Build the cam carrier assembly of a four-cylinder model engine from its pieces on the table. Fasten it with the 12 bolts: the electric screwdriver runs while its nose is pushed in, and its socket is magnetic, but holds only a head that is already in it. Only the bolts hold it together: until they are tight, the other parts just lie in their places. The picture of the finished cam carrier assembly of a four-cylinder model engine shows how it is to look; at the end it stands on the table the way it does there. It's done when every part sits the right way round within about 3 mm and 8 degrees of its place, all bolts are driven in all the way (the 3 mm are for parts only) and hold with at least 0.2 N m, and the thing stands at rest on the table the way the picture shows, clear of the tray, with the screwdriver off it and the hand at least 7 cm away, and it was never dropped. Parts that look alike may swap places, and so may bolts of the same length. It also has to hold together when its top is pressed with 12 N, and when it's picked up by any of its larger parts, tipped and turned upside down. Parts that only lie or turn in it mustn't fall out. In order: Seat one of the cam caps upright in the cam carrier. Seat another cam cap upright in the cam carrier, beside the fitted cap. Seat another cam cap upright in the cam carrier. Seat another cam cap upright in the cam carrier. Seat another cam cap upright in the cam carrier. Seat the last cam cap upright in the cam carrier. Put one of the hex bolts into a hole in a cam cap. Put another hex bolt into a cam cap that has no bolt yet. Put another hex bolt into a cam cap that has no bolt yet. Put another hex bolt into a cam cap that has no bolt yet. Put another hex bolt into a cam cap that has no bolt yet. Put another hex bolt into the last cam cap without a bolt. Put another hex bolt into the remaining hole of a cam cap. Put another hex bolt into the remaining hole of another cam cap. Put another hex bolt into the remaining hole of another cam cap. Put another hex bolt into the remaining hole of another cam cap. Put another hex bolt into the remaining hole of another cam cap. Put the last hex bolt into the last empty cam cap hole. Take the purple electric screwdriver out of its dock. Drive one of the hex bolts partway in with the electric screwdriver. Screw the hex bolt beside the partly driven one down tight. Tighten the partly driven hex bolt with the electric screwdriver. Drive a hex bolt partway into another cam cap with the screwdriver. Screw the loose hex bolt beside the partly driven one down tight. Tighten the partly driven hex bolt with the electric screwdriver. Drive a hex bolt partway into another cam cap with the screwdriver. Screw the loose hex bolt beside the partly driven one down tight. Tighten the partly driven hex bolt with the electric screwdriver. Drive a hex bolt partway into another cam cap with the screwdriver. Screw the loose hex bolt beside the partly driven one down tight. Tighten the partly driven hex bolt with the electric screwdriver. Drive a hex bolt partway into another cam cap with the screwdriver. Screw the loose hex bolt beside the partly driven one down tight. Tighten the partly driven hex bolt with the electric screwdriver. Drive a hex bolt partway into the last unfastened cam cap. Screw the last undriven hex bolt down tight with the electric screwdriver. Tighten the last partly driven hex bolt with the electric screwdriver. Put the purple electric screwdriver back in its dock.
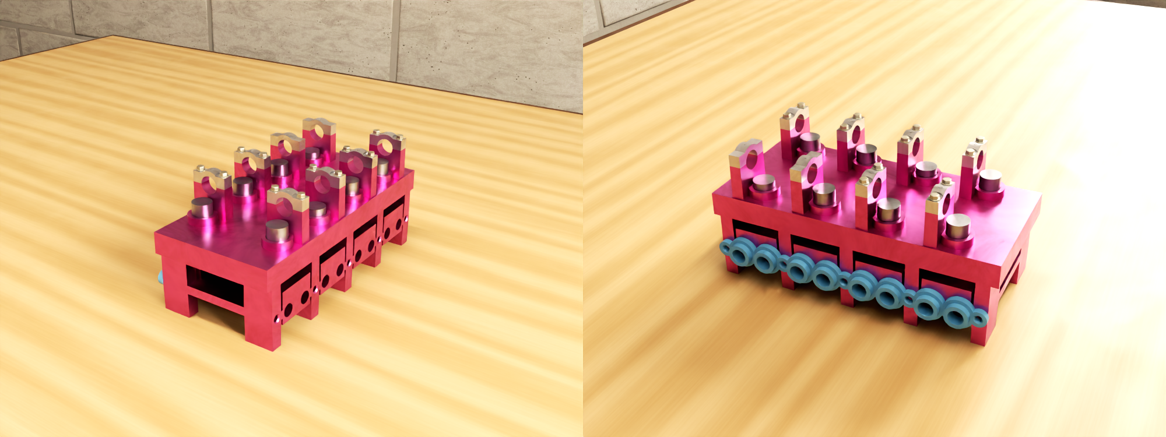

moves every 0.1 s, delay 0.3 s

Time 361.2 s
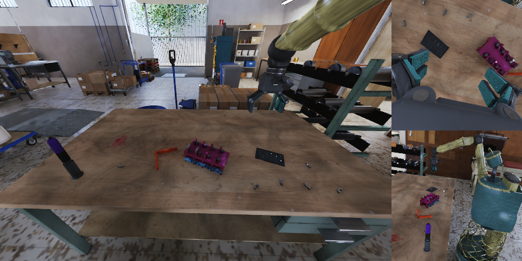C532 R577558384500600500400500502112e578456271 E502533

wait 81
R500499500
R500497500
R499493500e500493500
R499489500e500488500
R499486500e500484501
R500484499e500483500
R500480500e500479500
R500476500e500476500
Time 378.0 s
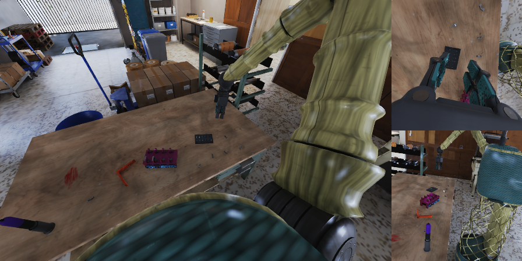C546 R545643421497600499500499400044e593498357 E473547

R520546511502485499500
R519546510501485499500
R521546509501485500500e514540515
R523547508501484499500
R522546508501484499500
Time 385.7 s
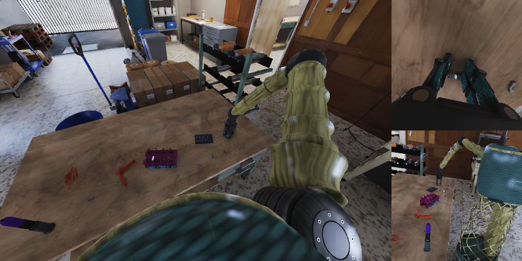C546 R571706432500600500562500421033e604547376 E473547

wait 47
R499498499501501499500
R500496499501503498500
R499494498502509497500
R499494496503515495500
R500493494504523493500
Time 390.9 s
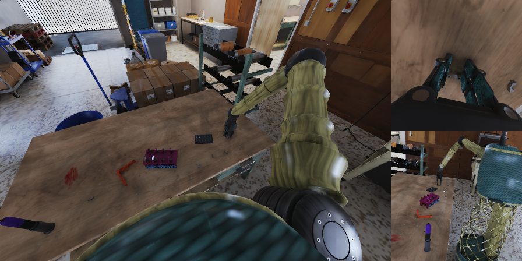C546 R571705432501600500560500420030e602545376 E473547

R500493492504530490500
R499495491503534488500
R498496492501535487500
R497497493500536486500
R496497494498537486500
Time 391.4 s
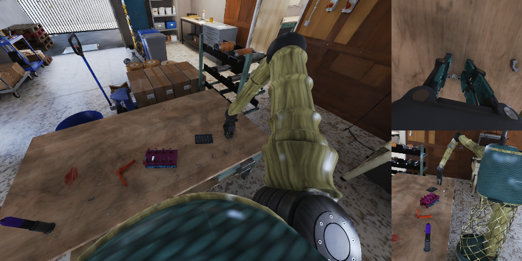C546 R571702429516599503519500402030e574534382 E473547

R495497495496537487500
R494497496495537488500e482518506
R494498496493537488500
R494498497491537490500
R493499498490537492500
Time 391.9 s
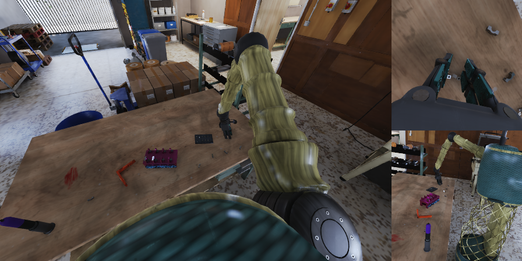C546 R570701426535592482452500412030e552538386 E473547

R494498499489537493500
R495499500488537494500
R496499502487537496500
R497500502487537498500
R498500503487537500500
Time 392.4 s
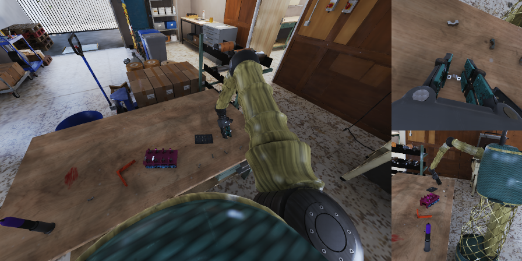C546 R566700426520578441405500469030e553554389 E473547

R499499503487538502500
R500499503487538503500
R501500502487537505500
R502500502488537507500
R504499502490538509500
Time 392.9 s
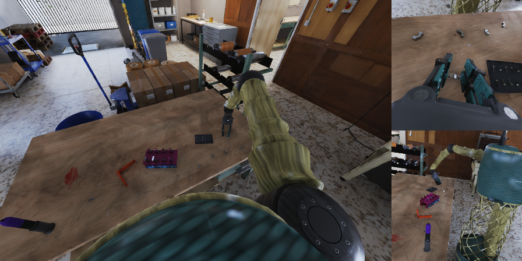C546 R565700427477563426405501530030e569574389 E473547

R505499502492538509500
R504499501493533509500
R503499500495527508500
R502499500497519506500
R501499499499513504500
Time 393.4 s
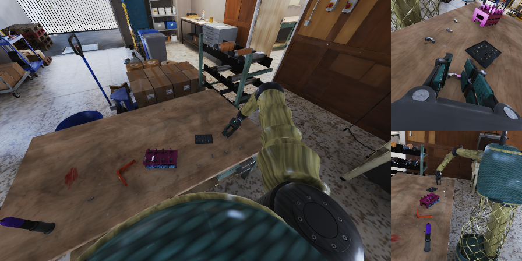C546 R566700429427544448442501582030e592582384 E473547

R500499499500507502500
hold
hold
hold
hold
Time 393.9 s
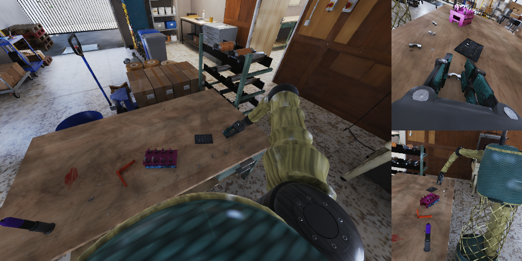C547 R566700429415537463460500592030e601581380 E473547

hold
hold
R500501499
R501503500
R501503500
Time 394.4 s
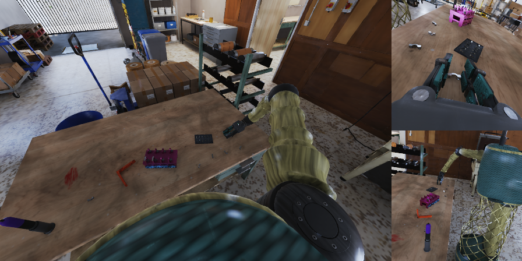C546 R567700429415538463460500592030e602581380 E473547

R499502500
R498501499
R499501498
hold
R500501499
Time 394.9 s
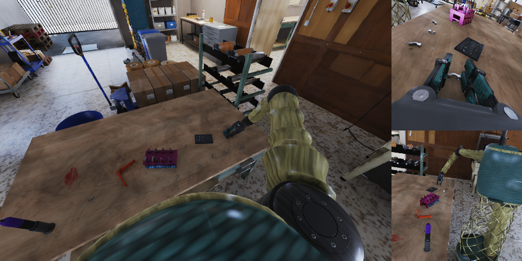C547 R566701429415537463460500592030e601582380 E473547

R499501500
hold
R499500500
R499500499
R499501499
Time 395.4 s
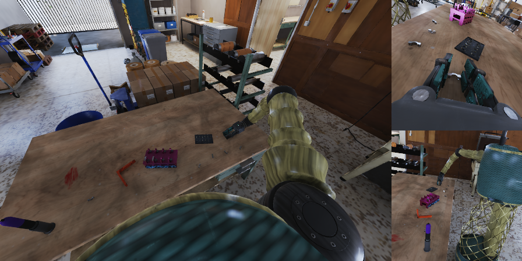C546 R567702429415537463460500592030e601583380 E473547

R500501500
R499499499
R499499500
R500499500
hold
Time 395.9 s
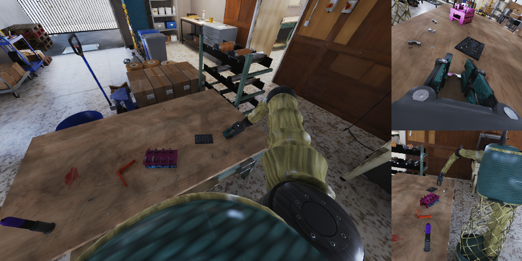C546 R567702429415537463460500592030e601584380 E473547

hold
hold
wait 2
R499499500500500500514
hold
hold
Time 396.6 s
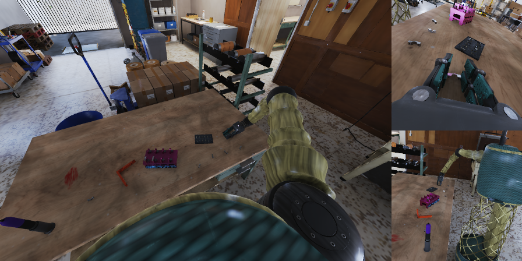C546 R567702429415538463460500592030e601584380 E473547

R500499499
hold
hold
hold
hold
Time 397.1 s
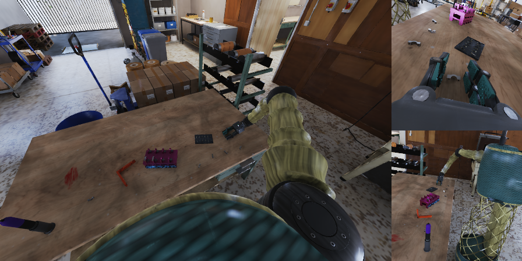C546 R567702429415537463460500592044e601583380 E473547

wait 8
R499499499501500498500
R498499499502499495500
R497497499505498490500
R495496498508496484500
R494495497510495478500
R494496496512495474500
R493497496514495472500
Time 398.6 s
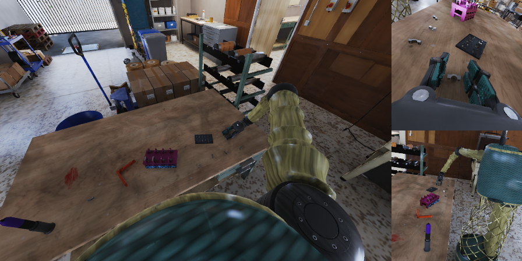C547 R566702428420548464459500591044e599573381 E473547

R493498496516495469500
R493500496518496468500
R494502497518497468500
R496504497516498471500
R498505498513499476500
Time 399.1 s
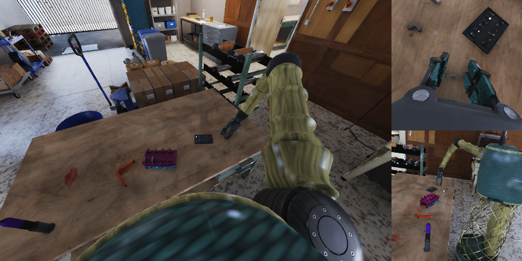C547 R562702426456587476451500587044e577542383 E473547

R500507499510499483500
R502508500506500489500
R501506500503500494500
R498503499
R498501498500500499489
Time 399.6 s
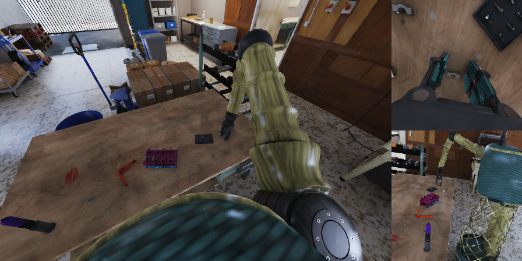C546 R562704426496600498449499586044e551535385 E473547

hold
hold
hold
R499499499500500500494
hold
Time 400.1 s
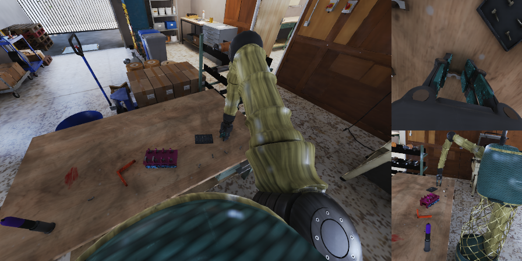C546 R562706426500600500449500586034e547535385 E473547

hold
R500500500
R500500500500500500497
hold
hold
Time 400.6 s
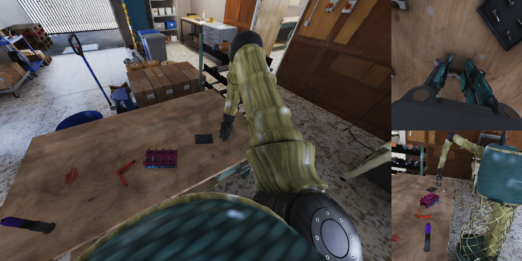C546 R562706426500600500449500586030e548535385 E473547

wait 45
R500497500499500501500
R500495500498501504500
R501494501496504509500
R503493502493508514500e542503499
R504493504489511521500e552510499
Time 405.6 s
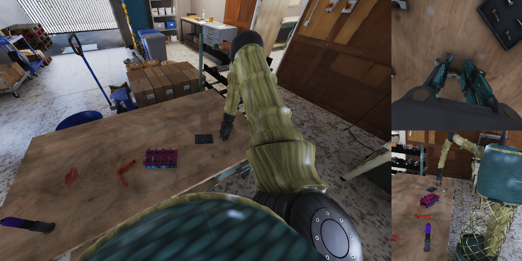C546 R562705426497600498450500586030e550535385 E473547

R504492505487513528500e565520497
R507493505488514532500e564529497
R509496504490515534500e564538494
R508497504492516535500
R509498503493516535500
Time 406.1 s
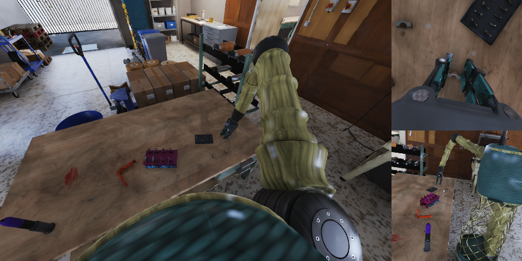C546 R564701428457589485468501595030e577542384 E473547

R510497502496514532500
R510498501498512527500
R507498500499509520500
R503498499500506513500
R499498498500504507500
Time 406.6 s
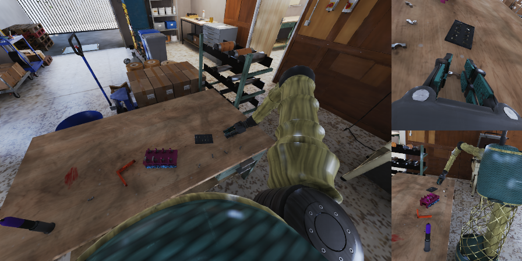C547 R568700429413549494493500600030e608566376 E473547

hold
hold
R496497498501500500500
hold
hold
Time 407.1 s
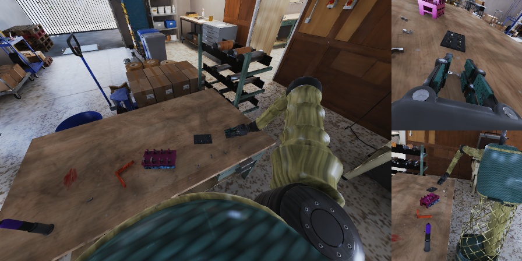C547 R565700427407537499499500600030e610570371 E473547

hold
hold
R499501499
R500503500
R501505500
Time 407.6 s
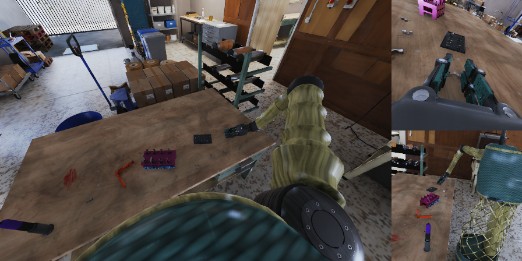C547 R565700427407537499499500600030e610569371 E473547

R501505500
R501504500
R501504500
hold
R502503501
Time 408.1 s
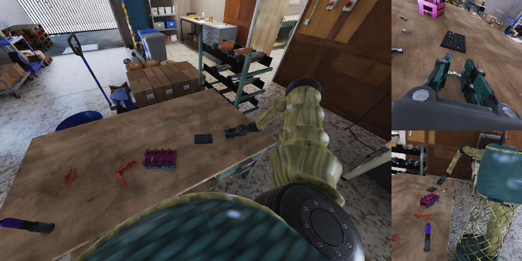C547 R568701429407537499499500600030e613572373 E473547

hold
R502502500
R500501500
R498500499
R498499499
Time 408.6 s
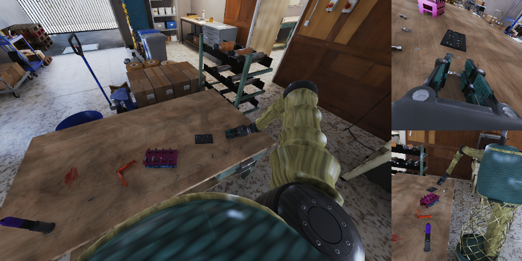C547 R569702429407537499499500600030e613574374 E473547

hold
hold
hold
hold
hold
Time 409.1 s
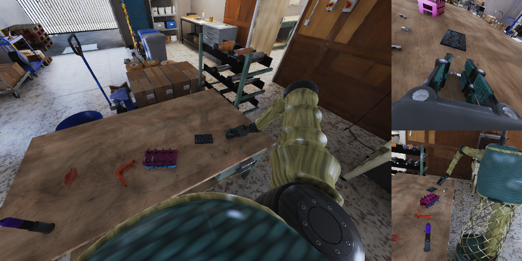C547 R569702429407537499499500600030e613574374 E473547

hold
hold
R500499499500500500514
hold
hold
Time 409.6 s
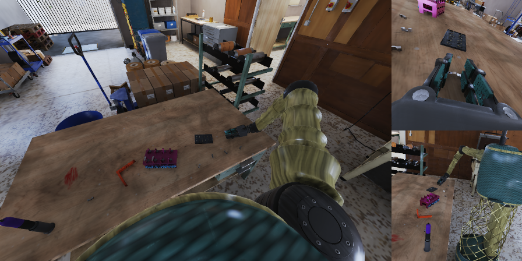C546 R569702429407537499499500600030e614574374 E473547

R500500500
hold
hold
hold
hold
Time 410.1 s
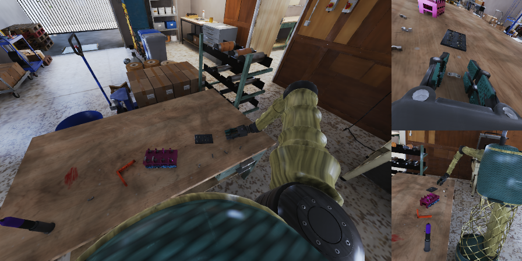C546 R570702429407537499499500600044e614574374 E473547

hold
hold
hold
hold
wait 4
R500499500500500497500
